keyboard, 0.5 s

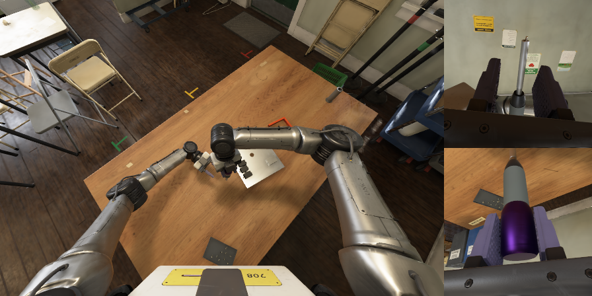R 23 568 129, 13 94 -33, 93 1 37, 36. L -35 745 160, 77 17 -61, 63 -7 77, 40. Base. Head 0 69. Camera 883, 0 93 36, 100 0 0

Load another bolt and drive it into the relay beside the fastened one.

R> x36 L> d22 r3 s11 k5 q3 l2
